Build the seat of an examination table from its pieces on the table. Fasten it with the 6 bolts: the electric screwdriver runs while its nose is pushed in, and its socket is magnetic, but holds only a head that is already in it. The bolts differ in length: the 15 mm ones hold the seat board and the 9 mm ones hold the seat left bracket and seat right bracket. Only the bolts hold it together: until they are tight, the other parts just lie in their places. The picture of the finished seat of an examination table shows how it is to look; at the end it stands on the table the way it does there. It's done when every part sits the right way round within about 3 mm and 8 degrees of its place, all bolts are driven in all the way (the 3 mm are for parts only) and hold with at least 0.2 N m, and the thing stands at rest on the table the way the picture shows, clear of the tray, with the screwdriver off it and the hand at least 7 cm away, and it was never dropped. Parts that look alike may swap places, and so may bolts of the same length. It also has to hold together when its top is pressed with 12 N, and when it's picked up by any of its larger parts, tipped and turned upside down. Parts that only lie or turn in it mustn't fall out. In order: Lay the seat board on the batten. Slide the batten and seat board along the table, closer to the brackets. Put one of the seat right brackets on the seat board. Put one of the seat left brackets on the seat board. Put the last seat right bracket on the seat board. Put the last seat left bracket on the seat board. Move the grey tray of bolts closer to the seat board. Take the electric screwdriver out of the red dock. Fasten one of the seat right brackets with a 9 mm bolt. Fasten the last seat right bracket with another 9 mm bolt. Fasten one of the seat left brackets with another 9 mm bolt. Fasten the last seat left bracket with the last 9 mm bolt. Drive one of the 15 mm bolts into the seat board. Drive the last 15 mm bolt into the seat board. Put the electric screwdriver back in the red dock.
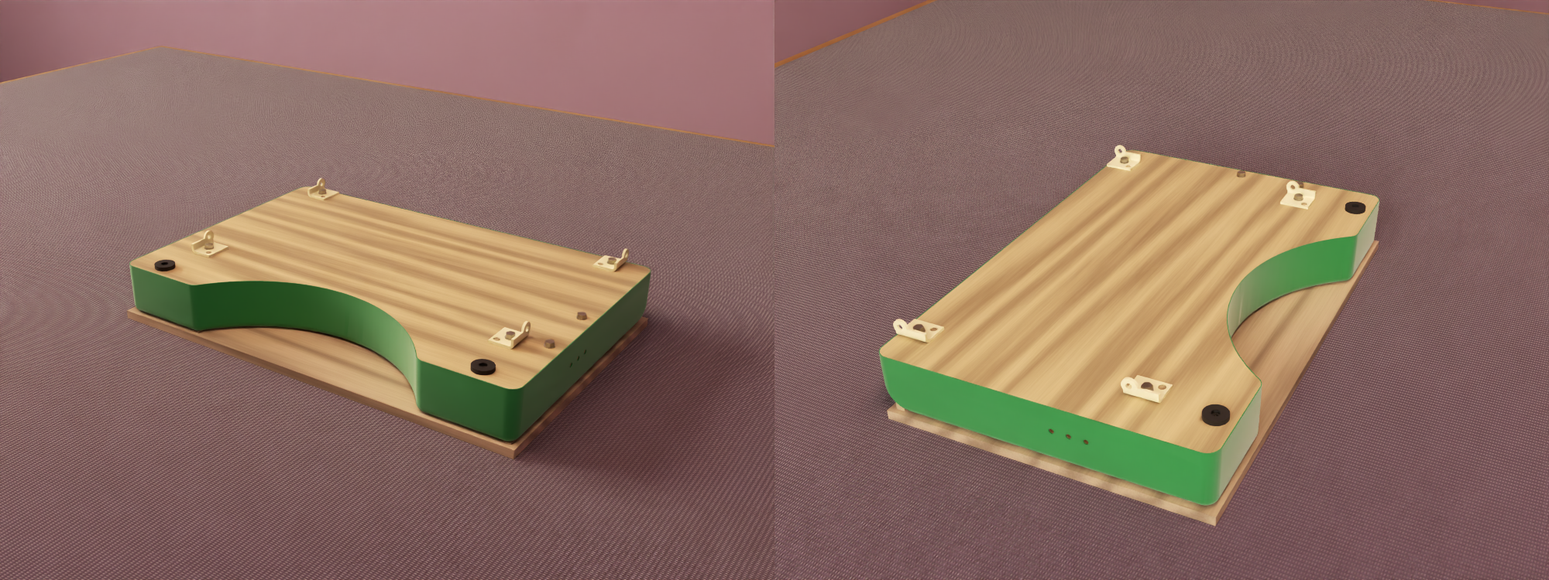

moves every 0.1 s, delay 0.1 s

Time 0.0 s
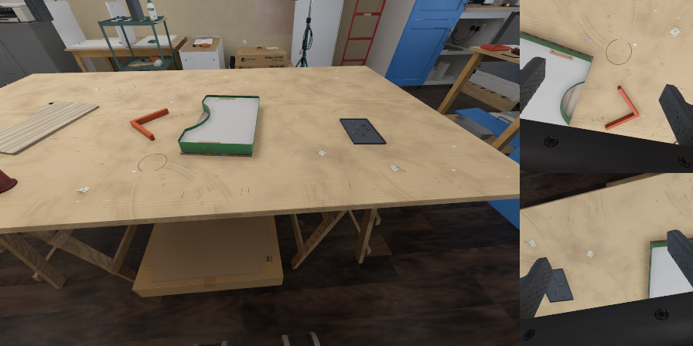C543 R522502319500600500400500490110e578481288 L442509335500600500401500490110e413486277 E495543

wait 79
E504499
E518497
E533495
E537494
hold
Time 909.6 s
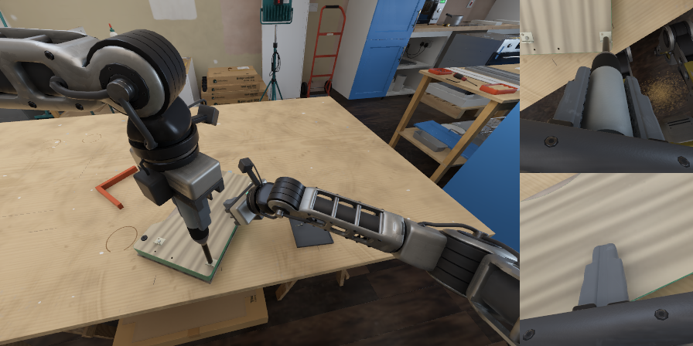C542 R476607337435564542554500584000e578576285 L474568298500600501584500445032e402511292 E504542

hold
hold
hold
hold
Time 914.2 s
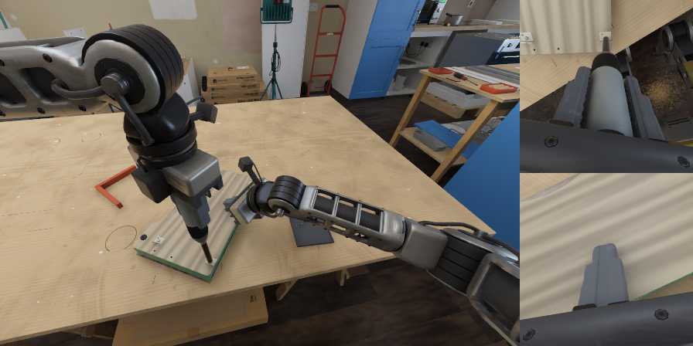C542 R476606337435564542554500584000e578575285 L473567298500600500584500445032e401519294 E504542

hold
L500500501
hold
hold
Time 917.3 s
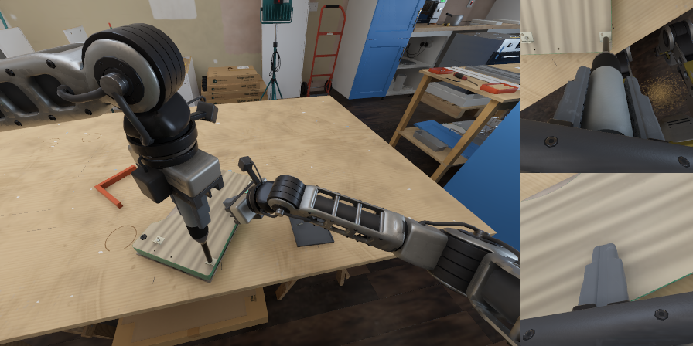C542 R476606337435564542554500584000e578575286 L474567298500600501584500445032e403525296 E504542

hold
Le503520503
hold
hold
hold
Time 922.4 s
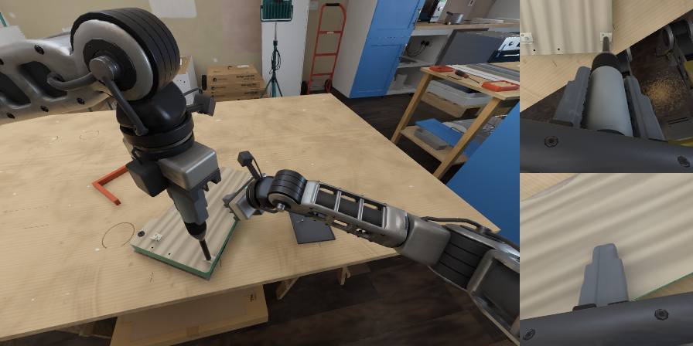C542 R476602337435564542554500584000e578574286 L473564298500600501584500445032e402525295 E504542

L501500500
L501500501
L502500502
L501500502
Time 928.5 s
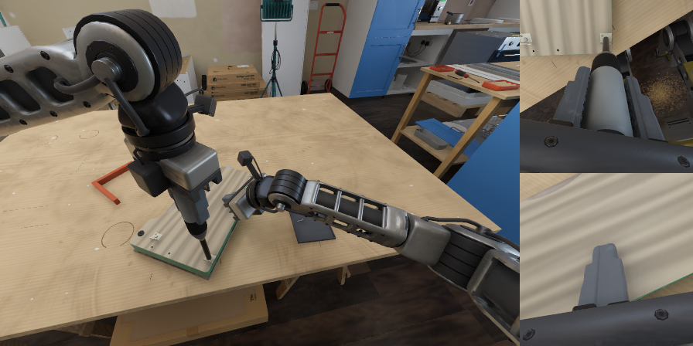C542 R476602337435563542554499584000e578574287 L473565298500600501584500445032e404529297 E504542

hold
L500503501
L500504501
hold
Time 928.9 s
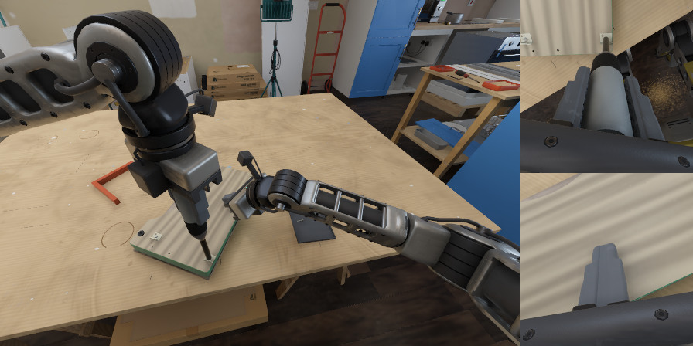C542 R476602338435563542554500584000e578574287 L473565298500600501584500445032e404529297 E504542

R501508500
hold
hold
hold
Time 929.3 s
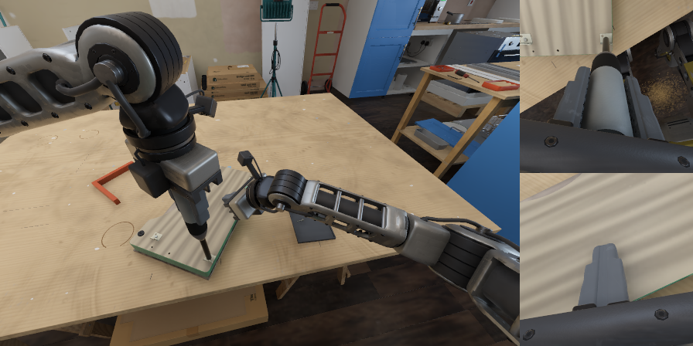C542 R476602338435563542554499584000e578574287 L473565298500600501584500445032e404529297 E504542

L499504500
hold
hold
hold
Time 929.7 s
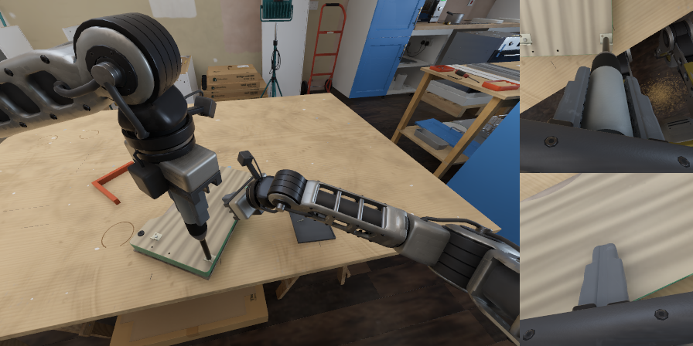C542 R476602338435563542554499584000e578574287 L473565298501600501584500445032e403529296 E504542

hold
L500504501
hold
hold
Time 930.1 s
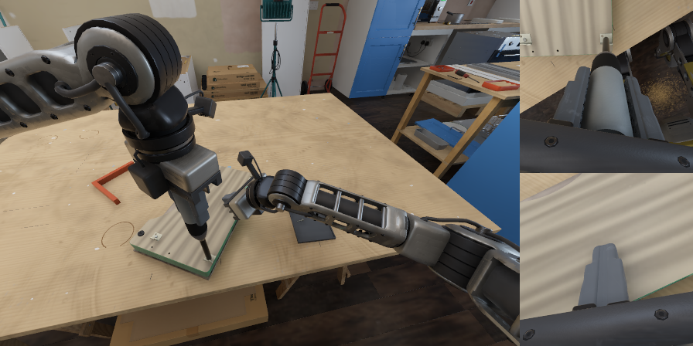C542 R476602338435563542554499584000e578574287 L473565298500600501584500445032e403529297 E504542

hold
hold
hold
L500504500
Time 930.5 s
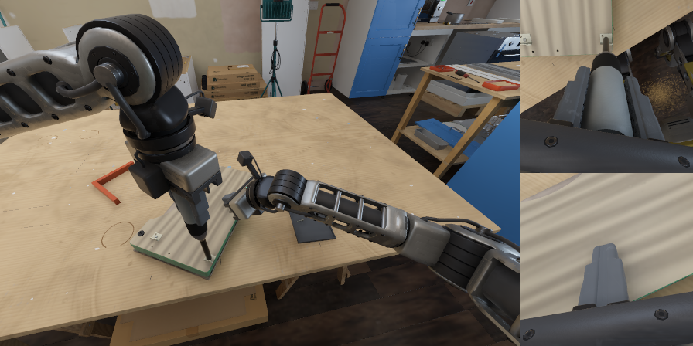C542 R476602338435563542554499584000e578574287 L473565298500600501584500445032e403529297 E504542

hold
hold
hold
hold
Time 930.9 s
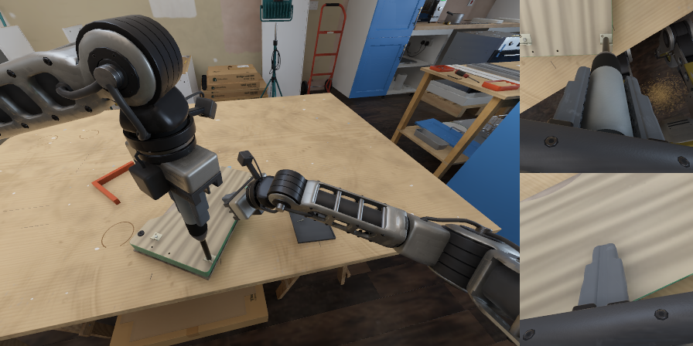C542 R476602338435563542554499584000e578574287 L473566298500600501584500445032e403529297 E504542

L500504501
hold
hold
hold
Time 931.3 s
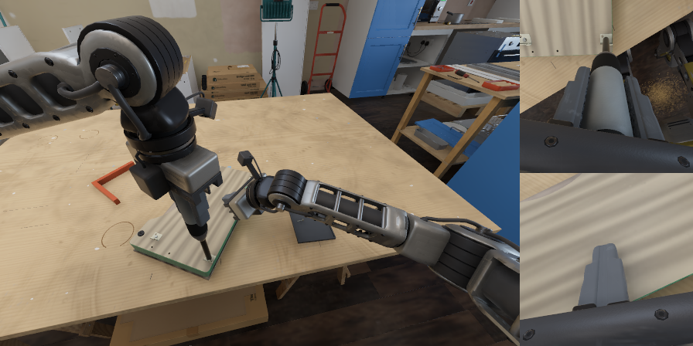C542 R476602338435563542554499584000e578574287 L473566298500600501584500445032e403529297 E504542

hold
L500504500
hold
hold
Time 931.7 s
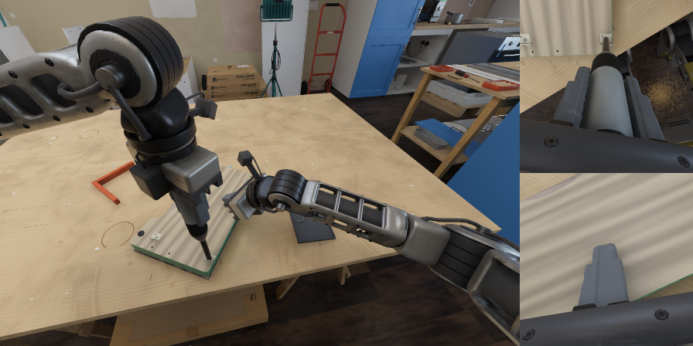C542 R476602338435563542554499584000e578574287 L473566298500600501584500445032e403529297 E504542

hold
hold
L500504501
hold
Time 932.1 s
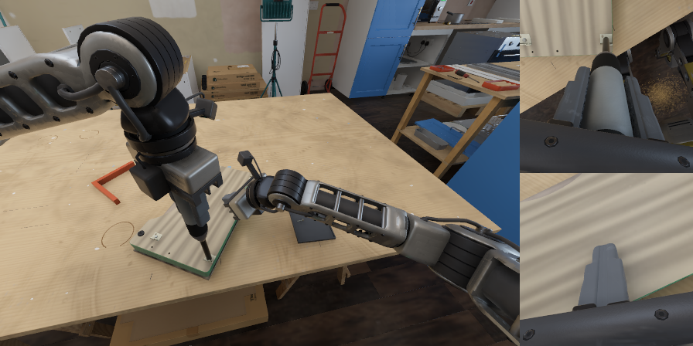C542 R476602338435563542554499584000e578574287 L473566298500600501584500445032e403529297 E504542

hold
hold
hold
hold
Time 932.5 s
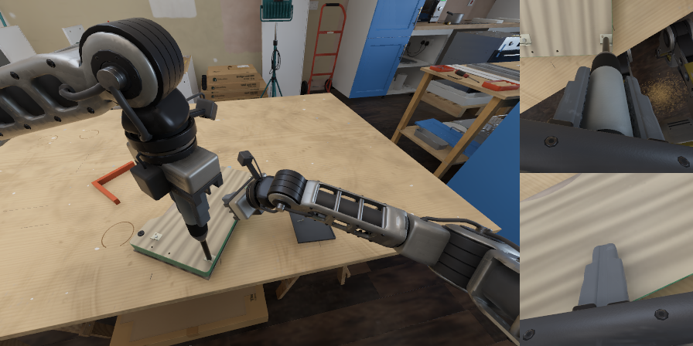C542 R476602338435563542554499584000e578574287 L473566298500600501584500446032e404530297 E504542

Re480539473 Le508532504
hold
hold
hold
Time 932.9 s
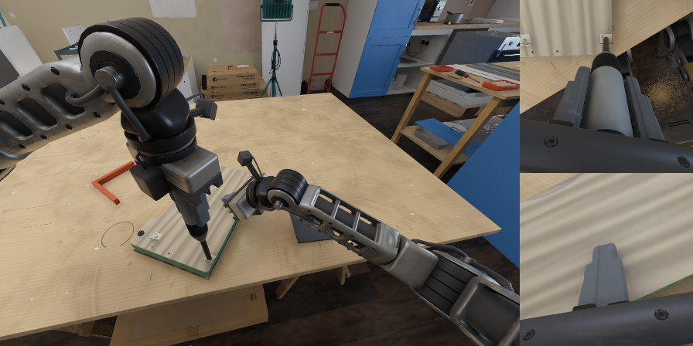C542 R476602337435563542554500584000e573583280 L473566298500600501584500445032e406537298 E504542

hold
hold
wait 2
L500504500
R501508500
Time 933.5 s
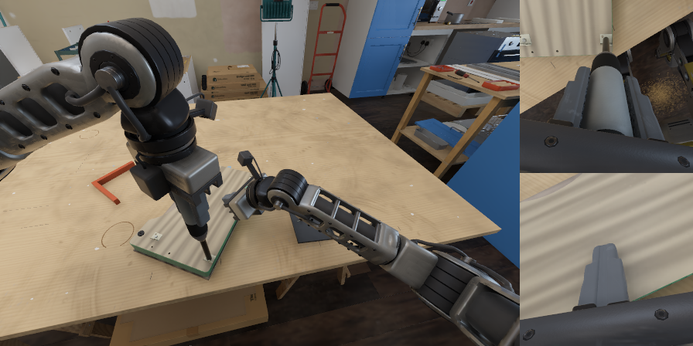C542 R476602338435563542554500584000e573583280 L473566298500600501584500445032e406537298 E504542

hold
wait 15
Re497505496 Le500507499
hold
hold
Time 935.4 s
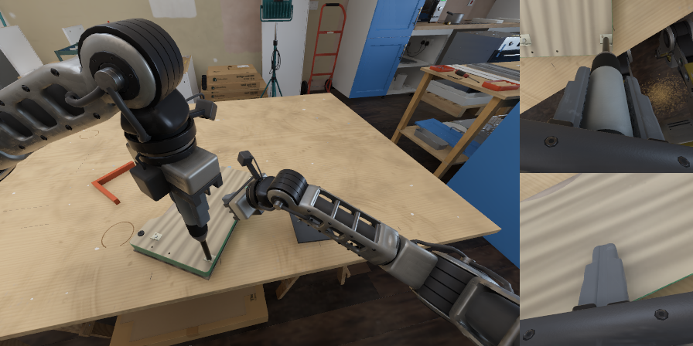C542 R476602338435563542554500584000e573584279 L473566298500600501584500445032e406537298 E504542

hold
hold
hold
hold
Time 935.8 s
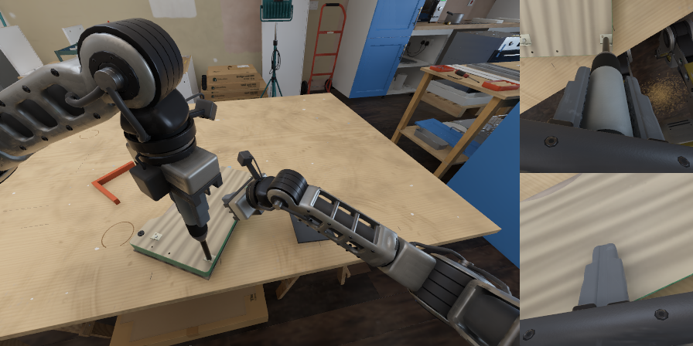C542 R476602338435563542554500584000e572584279 L473566298500600501584500445032e406538298 E504542

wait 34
L500501501
L500496501
L500488501e499486500
Re500501499 L500479500e498475500
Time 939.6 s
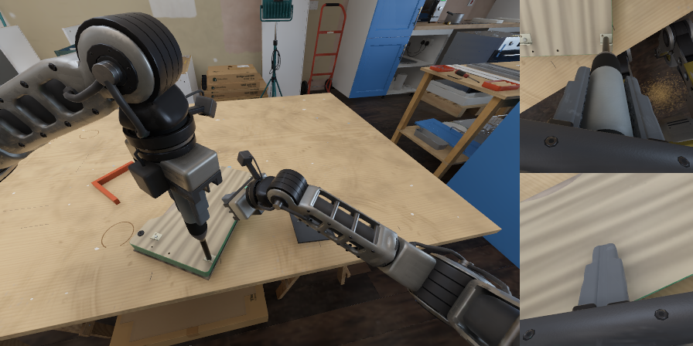C542 R476602337435563542554500584000e572585279 L473565298500600501584500445032e406537298 E504542

R503505499 L500472500e498469499
R505498498e503502503 L500472500e499471498
R509490498498501497500 L500473501e499473497
R516485498497501495500 L500481500e499479497
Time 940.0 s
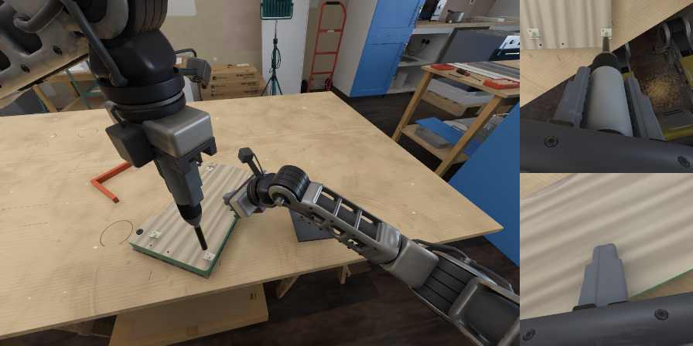C542 R477600337436565542554500584000e573584279 L473553298500600500584500445032e406525297 E504542

R527489498493500492500 L500490499
R540494502490500487500
R549499502488501483514
R553501502486501482507
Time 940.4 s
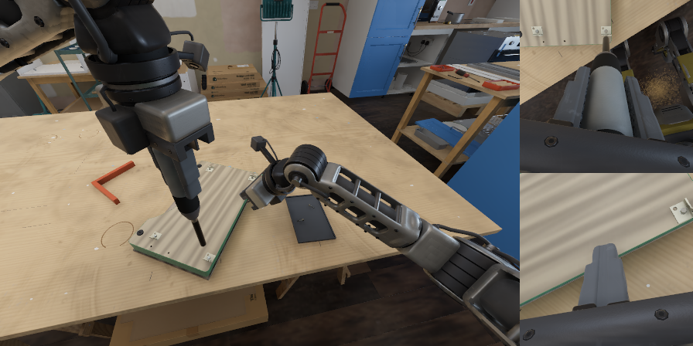C542 R491596337447578535555500583000e578578283 L473550298500600500584500445032e406520297 E504542

R554502502486501481500 L500499500
R555502502486501481500
R554502502486502481504
R553501501486502480500
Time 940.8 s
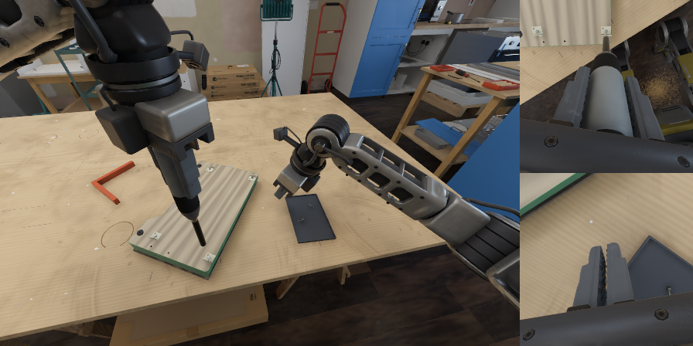C542 R514597338472594518557501582005e585568287 L473549298500600500584500445032e406520297 E504542

R550502501487501481503
R544506502489501484500
R532511502492501489500e504489503
R515515501
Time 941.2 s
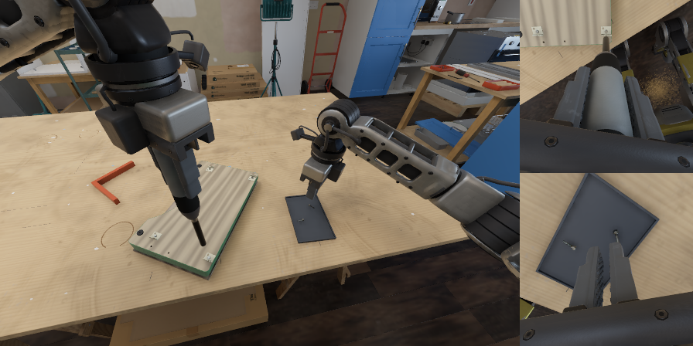C542 R535600339498600500559501581008e588559291 L473549298500600501584500445032e406520297 E504542

R505513501499500498500e502498500
R501508500
hold
hold
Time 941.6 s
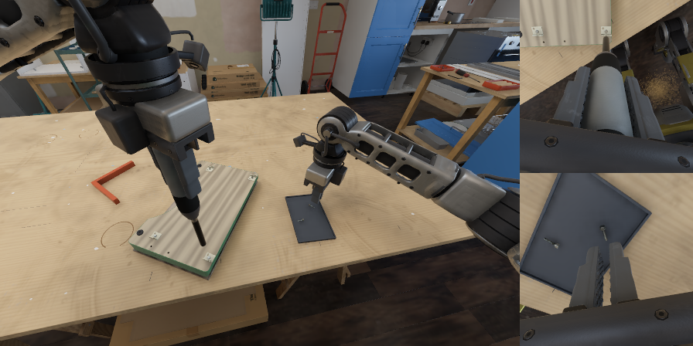C542 R537603340500600499559500581008e588558291 L473549298500600500584500445032e406520297 E504542

hold
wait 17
R500504500
R500509500
R499513500500499500500
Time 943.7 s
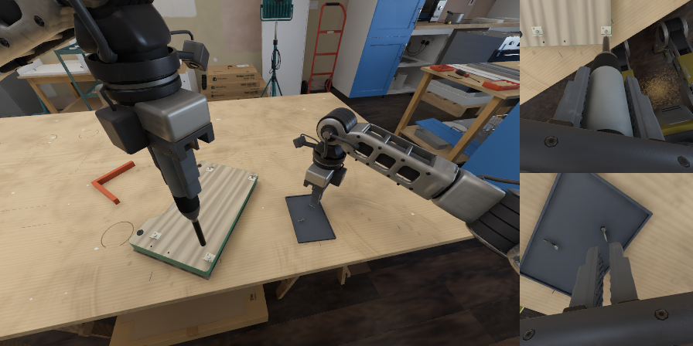C542 R537604339500600499559500581008e588559291 L473549298500600500584500445032e406520297 E504542

R499514499
R500512499
R501510499
R501507500
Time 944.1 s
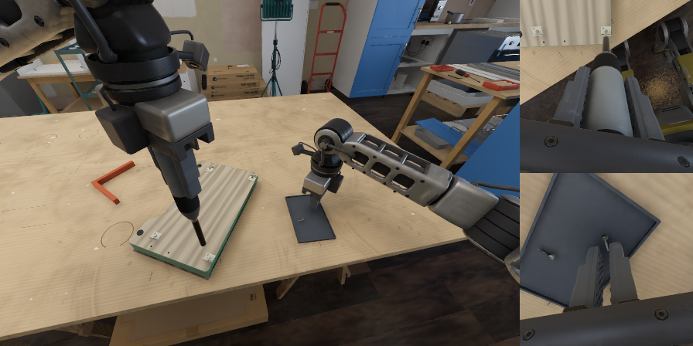C542 R536610339500600499558500581008e588561290 L473549298500600500584500445032e406520297 E504542

R500505500
R499504500
R500505500
hold
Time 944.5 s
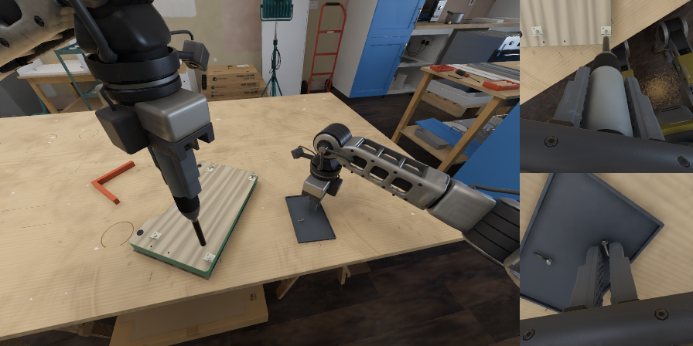C542 R537612339500600499558500581008e588562289 L473549298500600500584500445032e406520297 E504542

hold
R500502500500499500492
hold
R500502500500500500500
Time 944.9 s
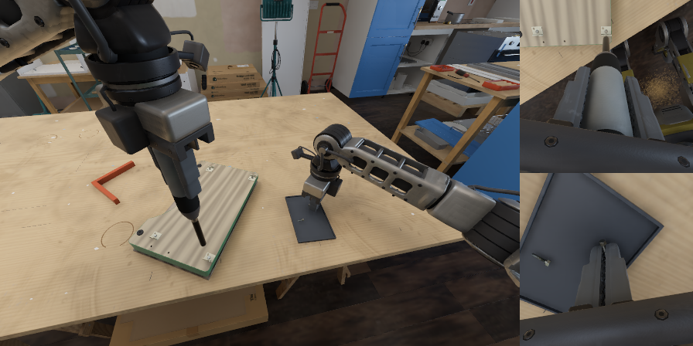C542 R537612339500600500558500582002e588562289 L473549298500600501584500445032e406520297 E504542

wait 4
R500498499
R500492499
R500484500
R500479501
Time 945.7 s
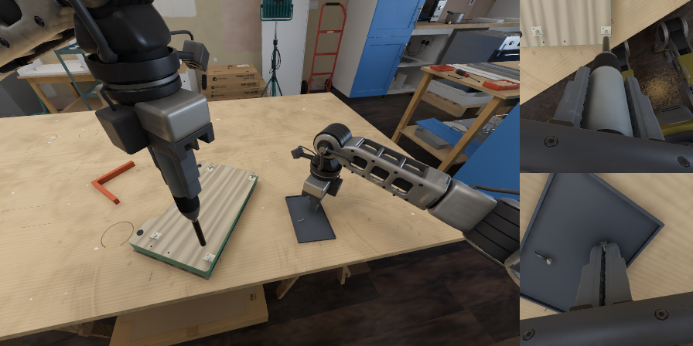C542 R537611339500600500558500581002e588562289 L473549298500600500584500445032e406520297 E504542

R500479500
R500483500
R500489500
hold
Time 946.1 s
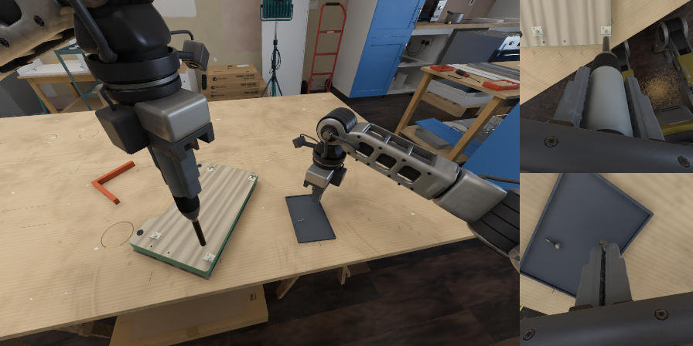C542 R537603339500600500558500581002e589558291 L473549298500600500584500445032e406520297 E504542

hold
hold
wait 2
R499498500 L500497501e499495499
R497492500501500502500 L501491503e499487497
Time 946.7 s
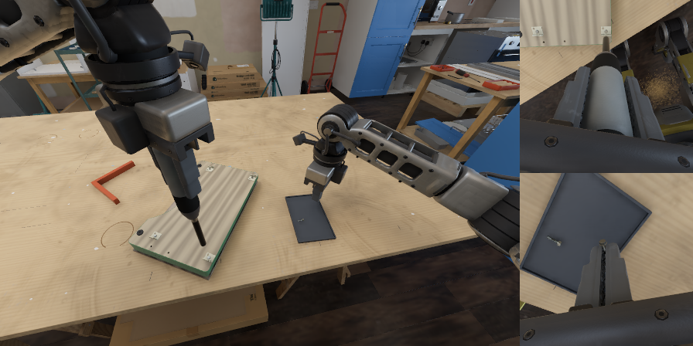C542 R536602339500600500558500581002e589558291 L473549298500600500584500445032e406520297 E504542

R492487499504500506500 L503486508e501481496
R482488498511499515500 L508487520e506479498
R472492497516499523500 L514490532e511477500
R468494495518499527500 L517494540e516476501
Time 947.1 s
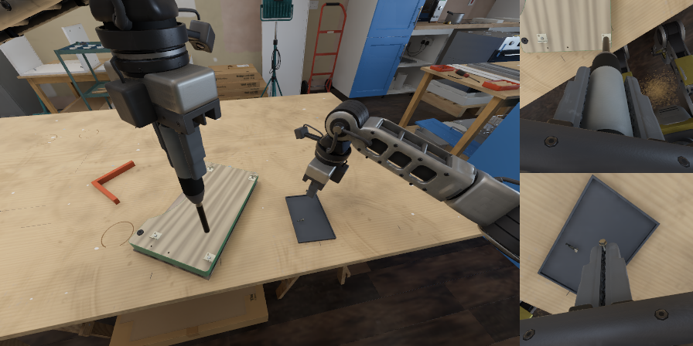C542 R529597339480597514557500582002e594561286 L476545306500600500584500445032e408510296 E504542

R467494495519499528500 L518496544e520482505
R467493495519499528500 L518496545501500499500
R467492495519499528500 L517496543
R467491495520499528500 L515497539
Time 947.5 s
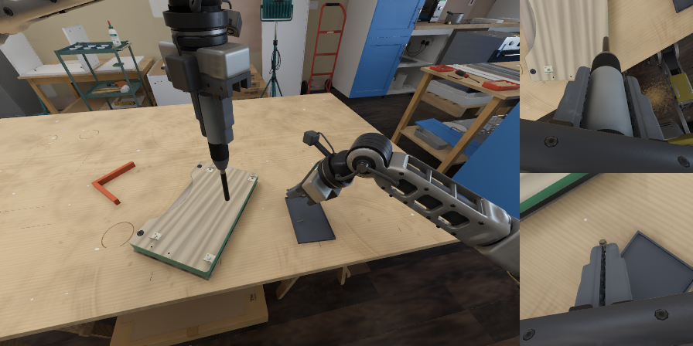C542 R516595336447577534556501583002e600569276 L483544323501600500584499445032e415506298 E504542

R468489494520499528500 L513496533
R469488493520499528500 L511497524
R470488494519499527500 L507497515
R469489498516500523500 L503498507
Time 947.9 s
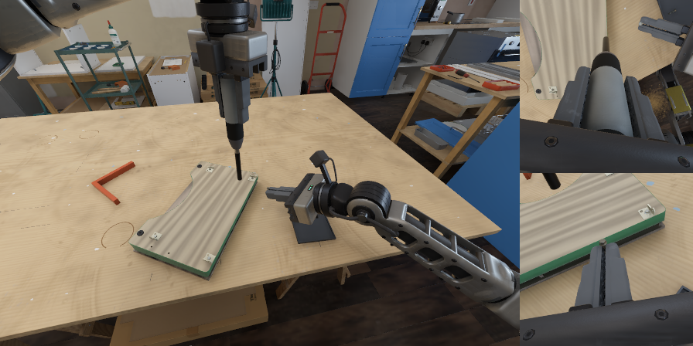C542 R503590333422537550554501584002e601581262 L488542336501600500584500445032e425506302 E504542

R470491503512500517500 L501499501
R477494506507500509500
R486497506
R494499503 L500499500
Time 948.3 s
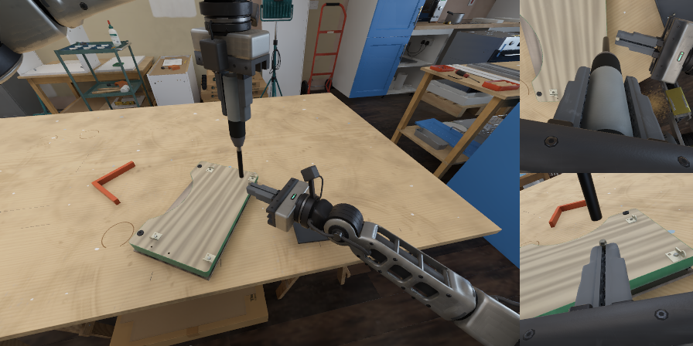C542 R492587335416512554554500584002e594588259 L488542337501600501584500445032e427506302 E504542

R498500501500500500500
R500500500
hold
hold
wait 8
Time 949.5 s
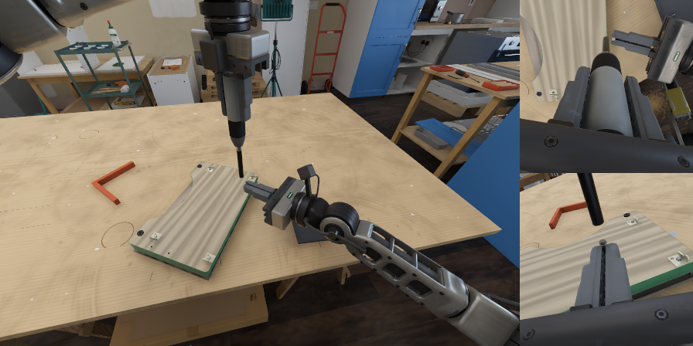C542 R491587335416512554554500584002e592589260 L488542337501600501584500445032e427506302 E504542

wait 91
L502500499
L506502497
L507504496
L506504496
L504504497
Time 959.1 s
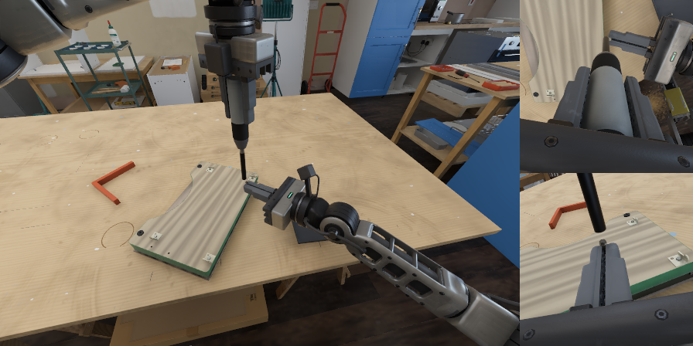C542 R491587335416512554554500584002e592589260 L490543336501600501584500445032e428507303 E504542

L502504498
hold
hold
R500499500 L500500500
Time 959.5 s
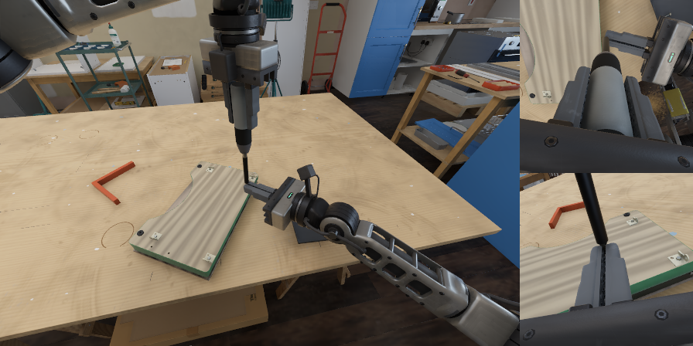C542 R491587335416513554554500584002e592589260 L491545335501600501584500445032e428507303 E504542

hold
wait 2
L500500500500506500500
L500500500500514500500
L500500500500519500500
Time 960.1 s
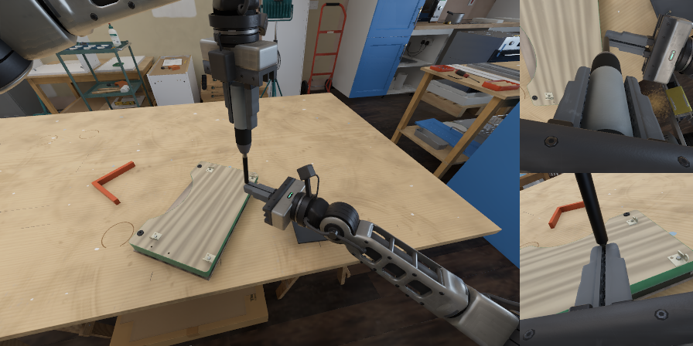C542 R491587335417513554554500584002e592589260 L491545335501600501580499440032e428508303 E504542

L500499499500520500500
L500500499500519500500
L500500500500519500500
L500500500500520500500
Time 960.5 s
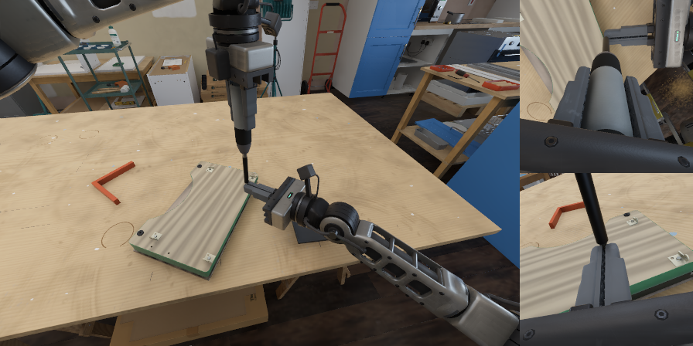C542 R491587335416513554554500584001e592589260 L491545335501600501559500420032e428509304 E504542

L500500500500520500500
L500500499500519500500
L500500499500519500500
L500499499500519501500
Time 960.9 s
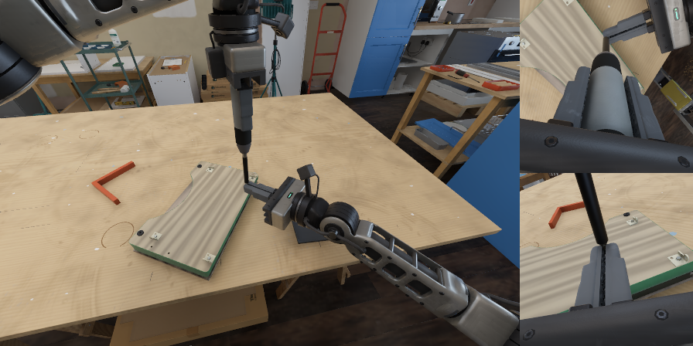C542 R491587335416513554554500584002e592589260 L491545335501600500533500406032e428510304 E504542

L500500500500519501500
L500500500499519500500
L500500500500519500500
L500499499500520500500
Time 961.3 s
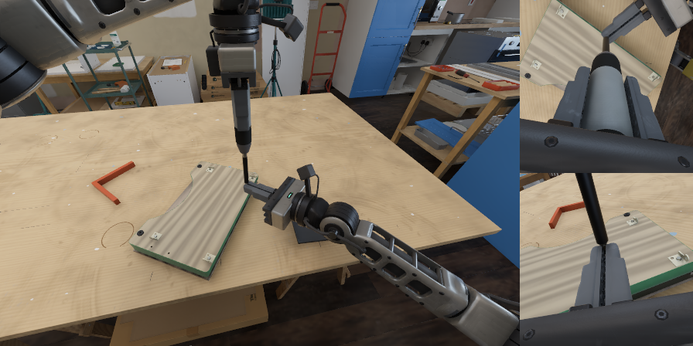C542 R491587335416513554554500584002e592589260 L491545335501600500505500400032e429511304 E504542

L500500499500520500500
L500500499500519500500
L500499499500519501500
L500499500499519501500
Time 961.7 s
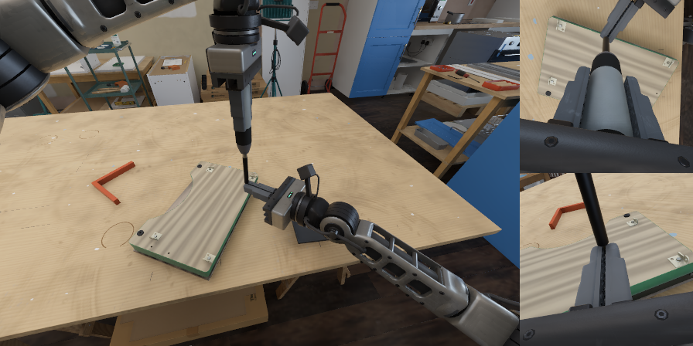C542 R491586335416512554554500584002e592589260 L491545335501600500476500403032e429512305 E504542

L500500500499518500500
L499500499500510500500
L499500499500500500500
L500500500500494500500
